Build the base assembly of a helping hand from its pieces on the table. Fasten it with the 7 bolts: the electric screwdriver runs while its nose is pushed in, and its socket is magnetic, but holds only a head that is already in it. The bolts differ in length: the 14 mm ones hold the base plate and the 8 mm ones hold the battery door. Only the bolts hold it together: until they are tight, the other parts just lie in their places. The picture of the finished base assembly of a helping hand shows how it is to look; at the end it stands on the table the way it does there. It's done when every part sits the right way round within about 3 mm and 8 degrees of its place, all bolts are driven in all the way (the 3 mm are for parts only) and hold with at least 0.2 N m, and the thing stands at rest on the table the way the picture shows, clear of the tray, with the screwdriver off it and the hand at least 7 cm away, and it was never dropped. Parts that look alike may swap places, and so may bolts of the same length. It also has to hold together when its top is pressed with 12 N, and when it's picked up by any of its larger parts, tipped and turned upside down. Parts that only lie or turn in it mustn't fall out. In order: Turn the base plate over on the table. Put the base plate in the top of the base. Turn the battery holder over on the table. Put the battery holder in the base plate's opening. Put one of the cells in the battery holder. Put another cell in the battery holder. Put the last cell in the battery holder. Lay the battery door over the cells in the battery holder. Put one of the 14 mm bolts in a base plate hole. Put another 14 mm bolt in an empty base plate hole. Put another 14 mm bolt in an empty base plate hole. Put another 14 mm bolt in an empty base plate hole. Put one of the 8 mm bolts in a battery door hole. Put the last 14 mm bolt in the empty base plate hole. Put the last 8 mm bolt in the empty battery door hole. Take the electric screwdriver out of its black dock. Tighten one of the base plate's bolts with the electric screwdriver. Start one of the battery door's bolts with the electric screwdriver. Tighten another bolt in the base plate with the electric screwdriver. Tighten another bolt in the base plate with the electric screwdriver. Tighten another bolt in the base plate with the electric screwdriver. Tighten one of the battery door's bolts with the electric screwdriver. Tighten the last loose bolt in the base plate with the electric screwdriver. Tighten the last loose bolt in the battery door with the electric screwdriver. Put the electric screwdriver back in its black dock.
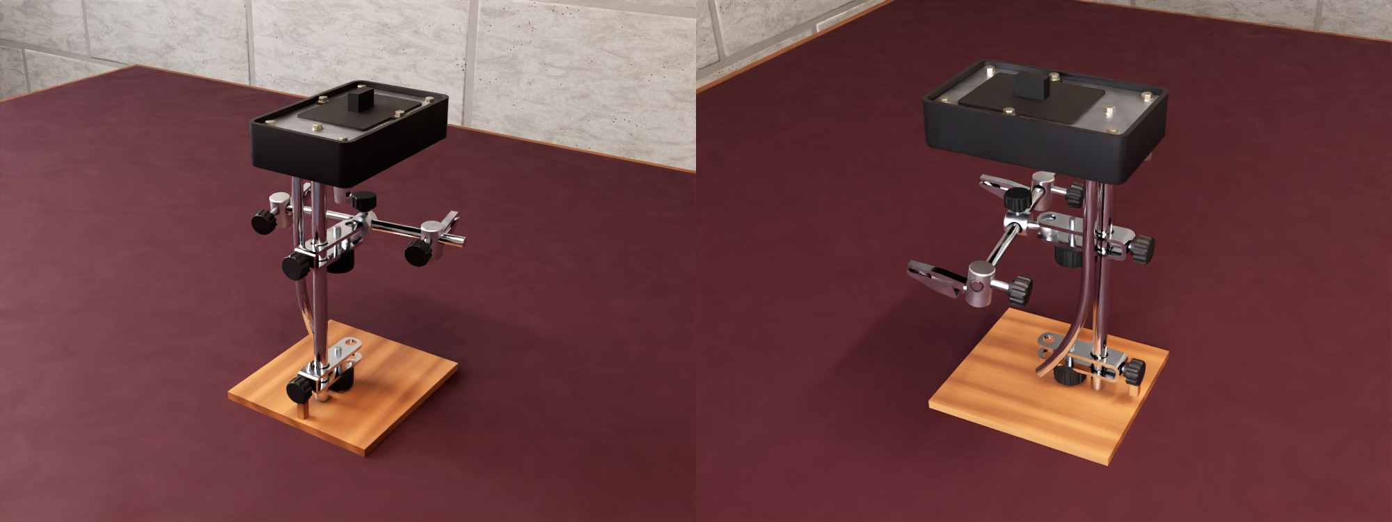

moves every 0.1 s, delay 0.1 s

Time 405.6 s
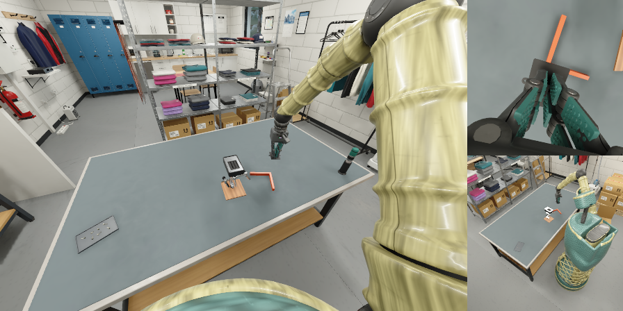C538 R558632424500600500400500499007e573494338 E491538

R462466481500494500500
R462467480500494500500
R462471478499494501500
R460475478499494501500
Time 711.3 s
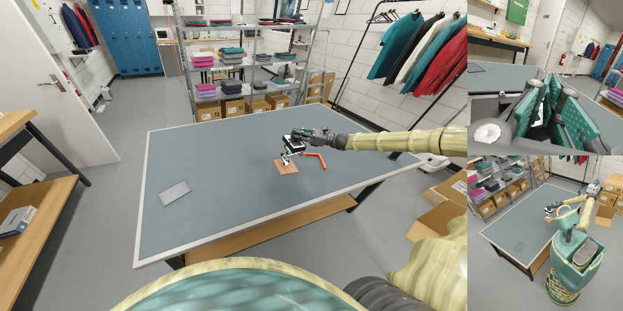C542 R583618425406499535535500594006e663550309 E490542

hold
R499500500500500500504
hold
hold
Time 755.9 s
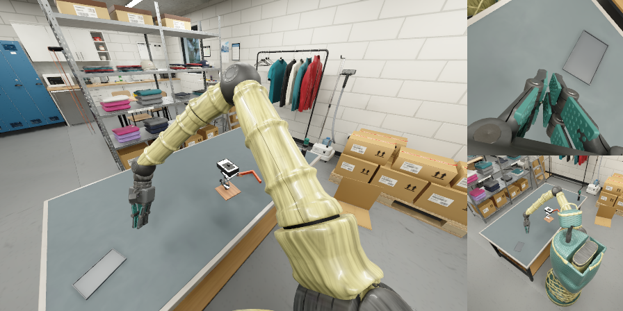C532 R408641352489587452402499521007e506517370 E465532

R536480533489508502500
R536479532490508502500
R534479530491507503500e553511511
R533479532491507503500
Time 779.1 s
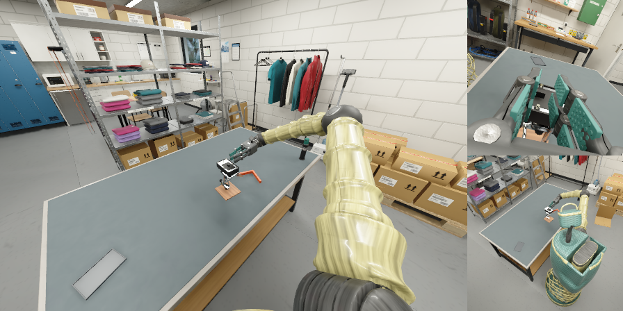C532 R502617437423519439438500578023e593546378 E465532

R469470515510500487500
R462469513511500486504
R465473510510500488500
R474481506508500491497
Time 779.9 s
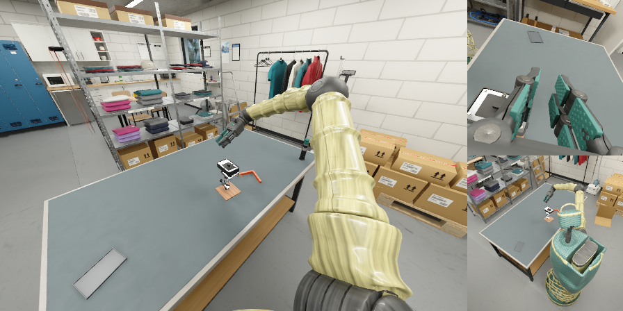C532 R484600446433551446437500578024e573526377 E465532

hold
hold
hold
R499499499
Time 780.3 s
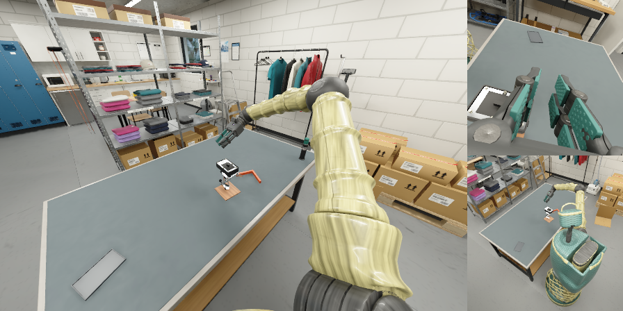C532 R484600446433551446438500578024e573526377 E465532

hold
hold
hold
hold
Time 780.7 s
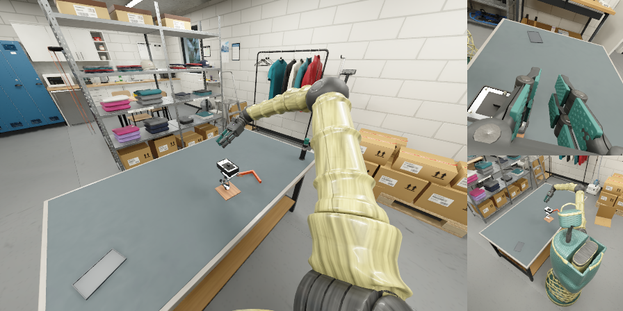C532 R484600446433551446438500578024e573526377 E465532

hold
hold
hold
hold
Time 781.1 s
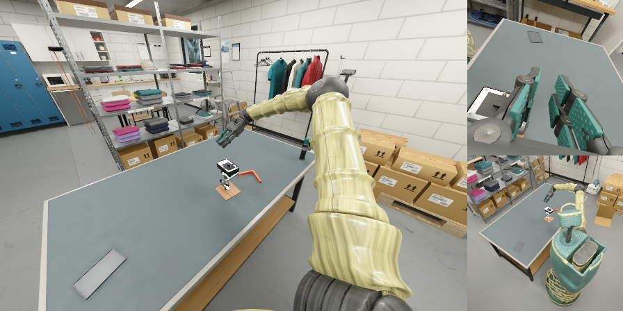C532 R484600446433551446437500578024e573526377 E465532

hold
hold
hold
hold
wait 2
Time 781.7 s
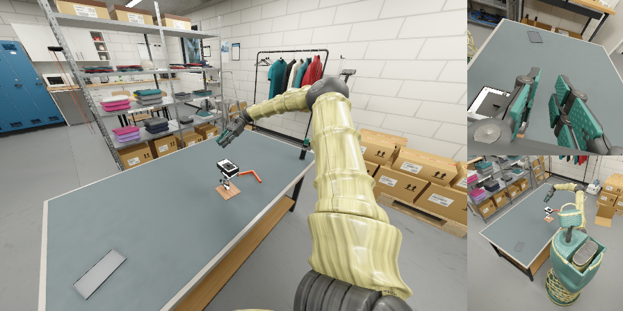C532 R484600446433551446437500578024e573526377 E465532

B500500501
R496499499 B500500506
R489499498500499500500 B500500512
R481500497500498500500 B500500518
R478500496500497500500 B500500524
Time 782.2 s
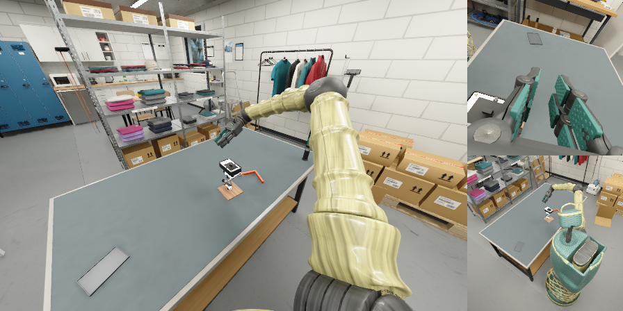C532 R481599446433550445437500577024e572526377 E465532

R478499496500497500500 B500500530
R479499496500498500500 B500500536
R479500496500498500500 B500500541
R478500496500497500500 B500500547
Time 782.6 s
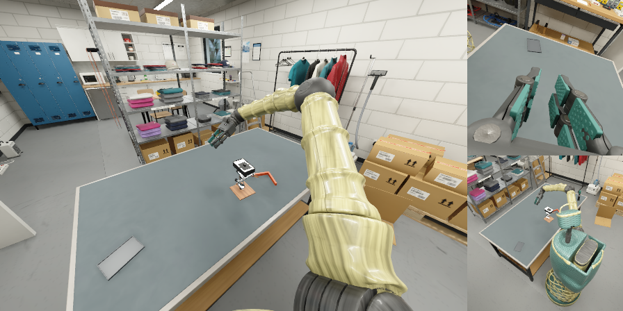C532 R472600445435550443434500575024e567526378 E465532

R479499496 B500500552
R480499495500498500500 B500500557
R481499495501498500500 B500500562
R481499495501498500500 B500500566
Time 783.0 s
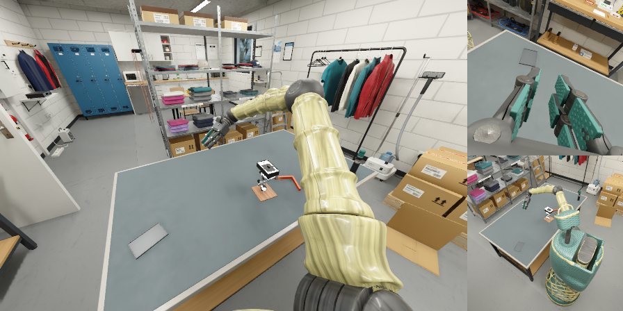C532 R462600443438550440431500572024e555527381 E465532

R484499495500498500500 B500500569
R486499495500498500500 B500500573
R486500496 B500500576
R487499497500499500500 B500500579
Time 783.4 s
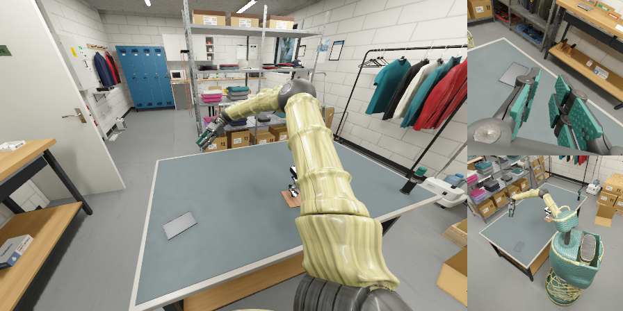C532 R456600441440550438429500570024e550527382 E465532

R489499497 B500500580
R492499497500499500500 B500500581
R494499497 B500500583
R494499497500499500500 B500500585
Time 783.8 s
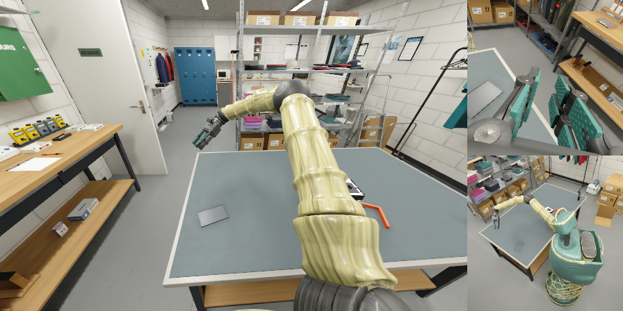C532 R453600441441550437427500569024e553528381 E465532

R494500497 B500500584
B500500584
B500500584
B500500583
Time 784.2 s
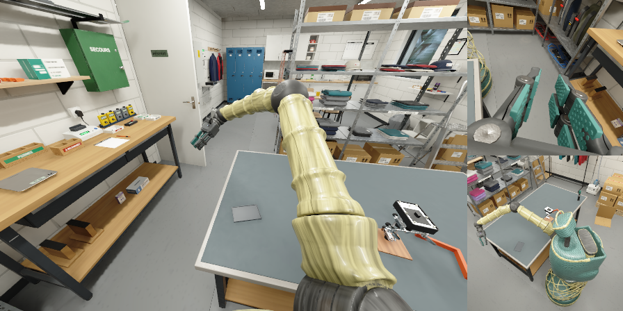C532 R451600440441550437427500568024e551528381 E465532

R502499500 B500500581
R504499500501501500500 B500500579
R507499501 B500500576
R508499501500501500500 B500500573
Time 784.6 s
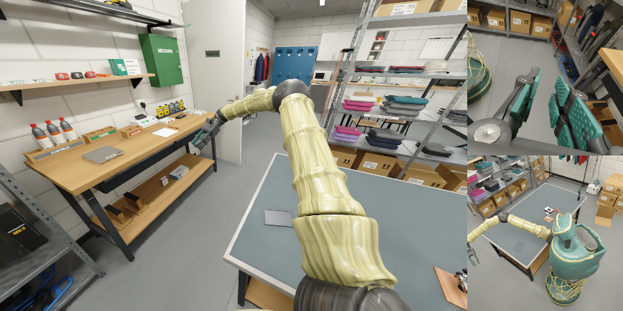C532 R453600441441551437427500569024e548528382 E465532

R509499502500502500500 B500500571
R510500502 B500500566
R512499501500502500500 B500500562
R514498502 B500500557
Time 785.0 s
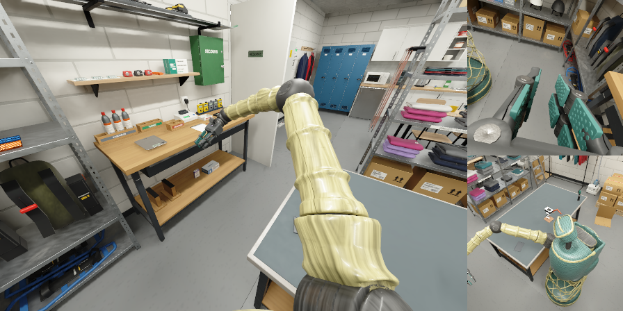C532 R457600442440551438429500570024e554527381 E465532

R515498503500502500500 B500500553
R515500503500502500500 B500500548
R517500502500502500500e517501498 B500500543
R518499502500502500500 B500500537
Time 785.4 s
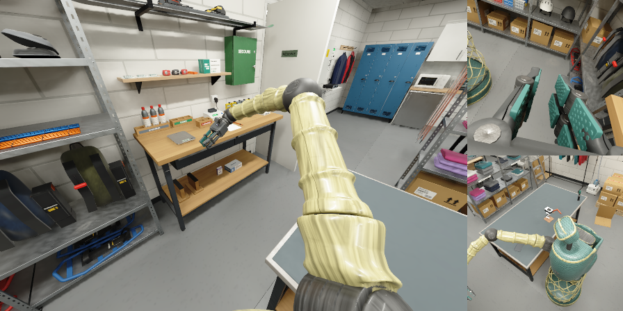C532 R463600443438550440431500572024e558527380 E465532

R520499503500503500500 B500500531
R520499503500503500500 B500500525
R521499503500502500500 B500500520
R520499502500502500500 B500500514
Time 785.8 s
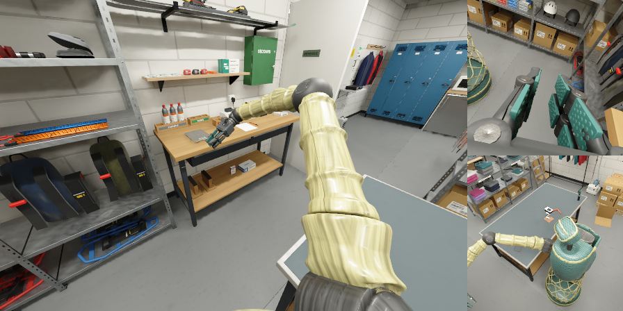C532 R472599445435550443434500575024e564527379 E465532

R521500502500503500500 B500500507
R523500502500503500500 B498500501
R520499502500502500500 B491500500
R513498501501502500500 B481500500
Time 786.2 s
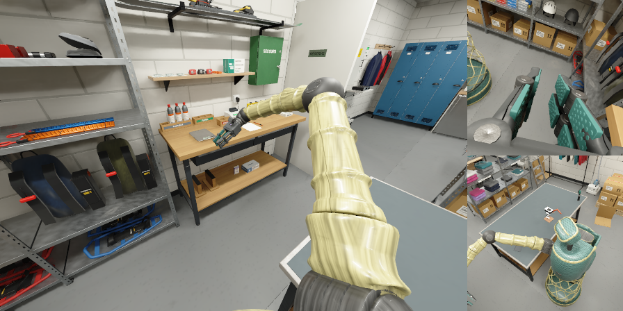C532 R482600446433550445437500577024e570526378 E465532

R507497498 B471500500
B463500500
B455500500
B447500500
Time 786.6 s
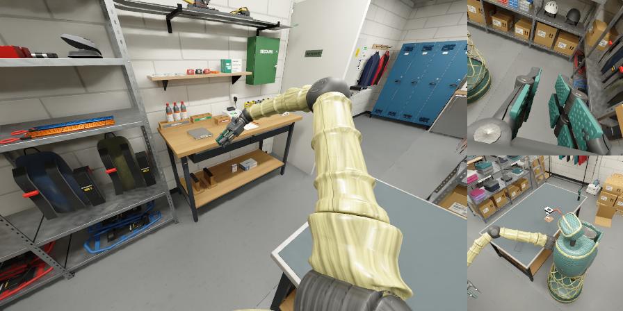C532 R484600446432551446438500578024e574526377 E465532

B441500500
B436500500
R499498498500500500500 B434500500
R499500499 B433500501
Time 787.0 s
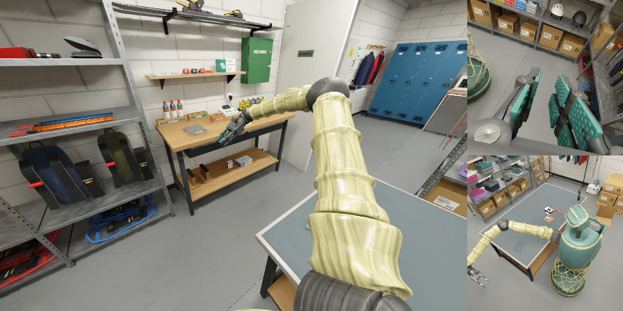C532 R484599446432551446438500578024e573526377 E465532

R498500500 B433500501
B434500500
R501498498 B438500500
B443500500
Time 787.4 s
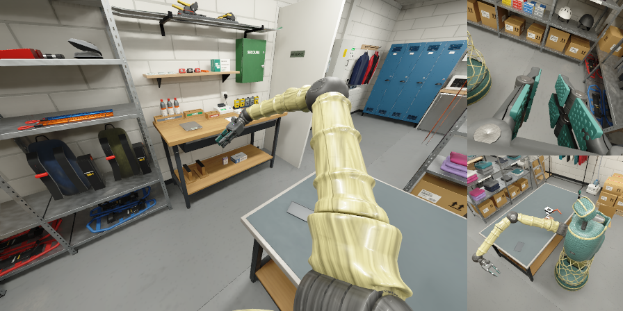C532 R484599446432551446438500578024e573526378 E464532

B449500501
B457500500
R498501501 B465500500
B475500500
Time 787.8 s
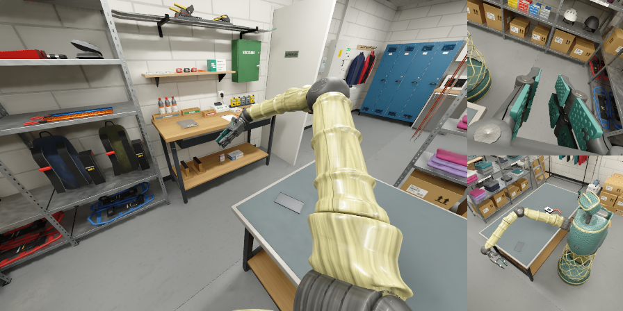C532 R484599446432551446438500578024e572526379 E465532

B485500500
B494500500
R500501501 B499500497
R505500501500501500500 B500500492
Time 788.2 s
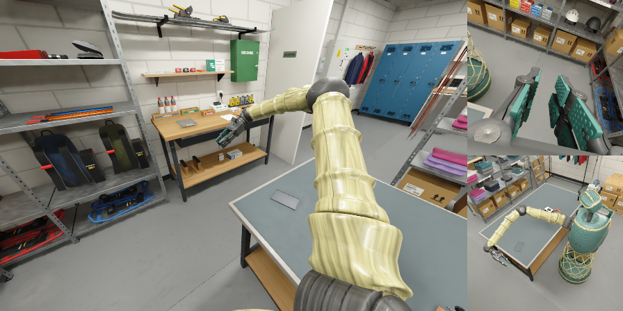C532 R484599446432551446438500578024e573526377 E465532

R513499500 B501500486
R518498500500502500500 B501500481
R518500501500503500500 B500500476
R518500501 B500500470
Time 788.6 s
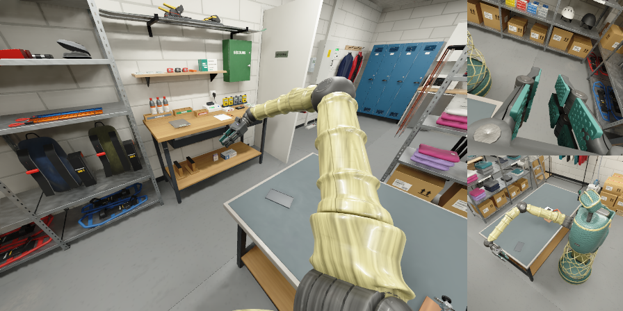C532 R490599447431551448440500580024e575526377 E465532

R519498500500502500500 B501500465
R519499500500503500500 B501500460
R517500500500502500500 B500500456
R517499500500502500500 B500500451
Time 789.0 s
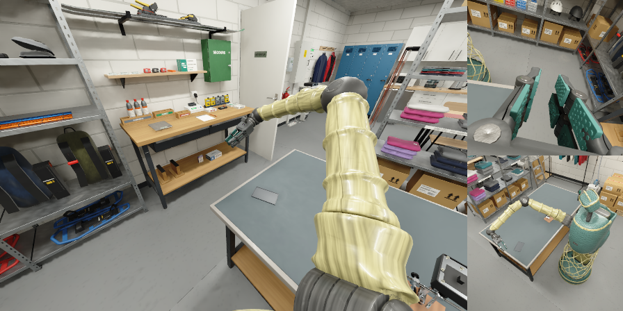C532 R498600447429550451443500582024e581526375 E465532

R517499499500502500500 B500500447
R516499499500502500500 B500500443
R515499500 B500500438
R515499499500502500500 B500500435
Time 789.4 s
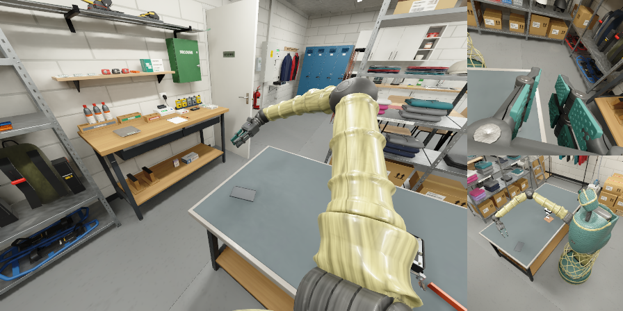C532 R505599447428550453445500584024e586526373 E465532

R515499499 B500500431
R513498498500501500500 B500500428
R511499498500501499500 B500500426
R509499498500502499500 B500500423
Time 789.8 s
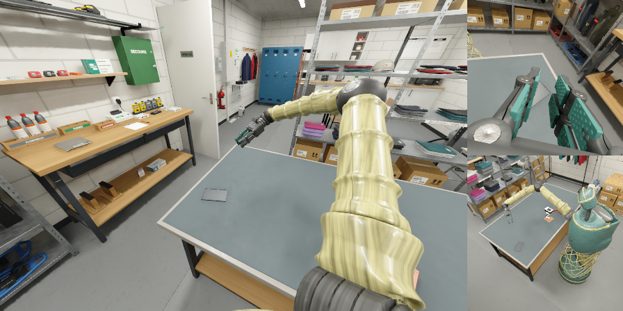C532 R512600447426550454447500585024e589526372 E465532

R508498498 B500500421
R508499498501501500500 B500500418
R506499499 B500500419
R504499499 B500500417
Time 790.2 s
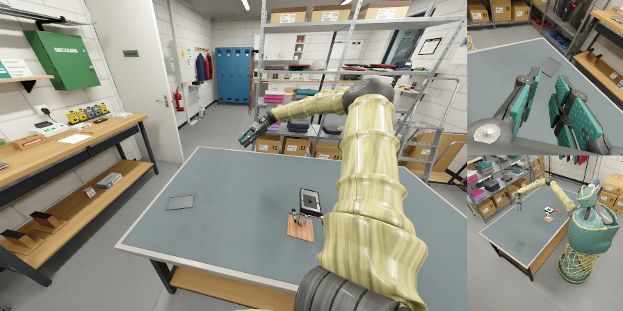C532 R516600447426550456449500586024e592526370 E465532

R503499498500501500500 B500500415
R503498497 B500500416
B499500416
R499499498 B500500414
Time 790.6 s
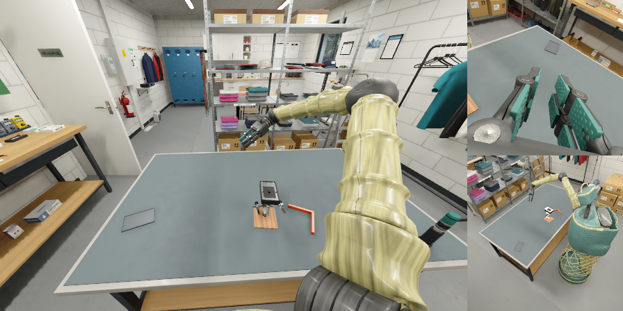C532 R516600446425550457450500587024e592526368 E465532

B500500416
R496499498 B500500417
R494498497 B500500418
R493498497 B500500419
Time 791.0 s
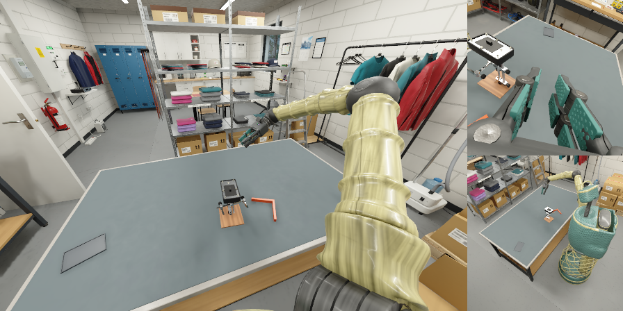C532 R515600445425550457450500587024e591525366 E465532

R493499497500499499500 B500500421
R491499497 B500500424
R489500498 B500500426
R489499498500499500500 B500500430
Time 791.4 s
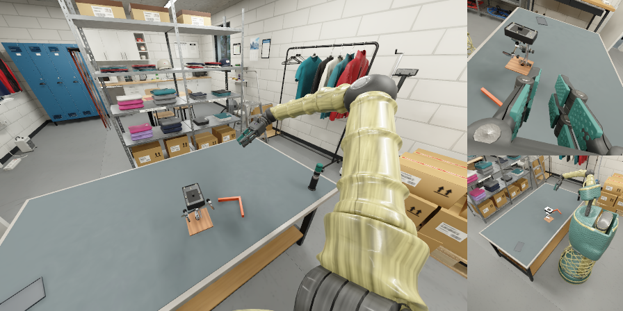C532 R511600444426550456449500586024e588524366 E465532

R488499499500498500500 B500500433
R487501499 B500500436
R487501499501499500500 B500500439
R488500499501498500500 B500500443
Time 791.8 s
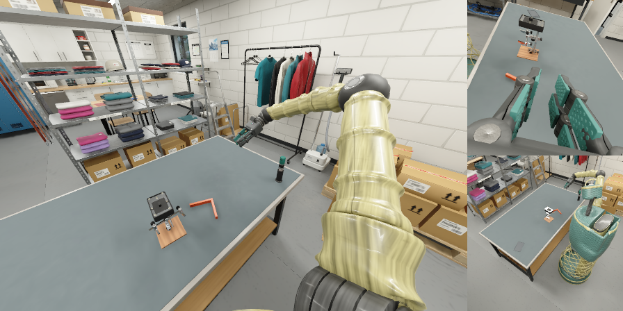C532 R507599445427550454447500585024e586523367 E465532

R488501500500498500500 B500500448
R487503501499498500500e493511509 B500500453
R486502502 B500500457
R487502501500498500500 B500500461
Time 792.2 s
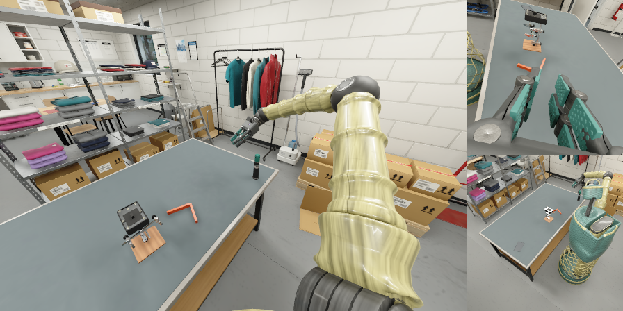C532 R503599446428551452445500583024e587525371 E465532

R487502501 B500500466
R485502501500498500500 B500500472
R481500500500498500500 B500500477
R479499498500498500500 B500500482
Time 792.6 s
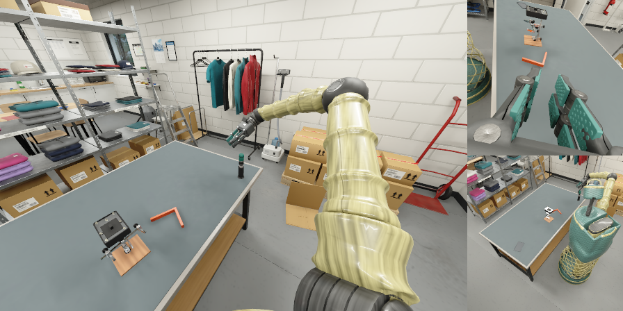C532 R497600447430551450442500582024e582526374 E465532

R479498496500497500500 B500500487
R478498496500497500500 B500500493
R478499497501498500500
R481499497501498500500
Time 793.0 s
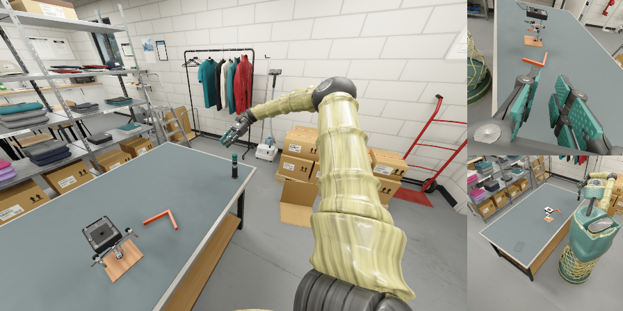C532 R488600446431550447439500579024e577526375 E465532

R488500498
R496501500
R499501501
R498499499
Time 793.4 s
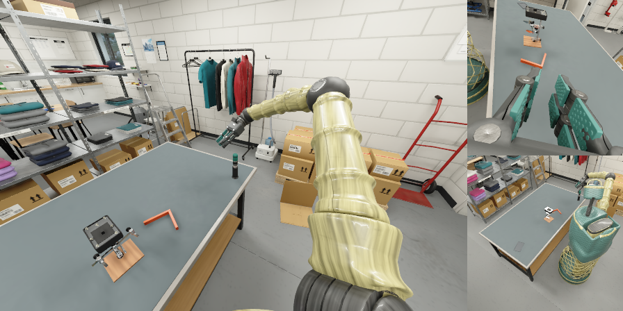C532 R484600446432551447438500579024e573526377 E465532

R497498498500499500500
hold
hold
hold
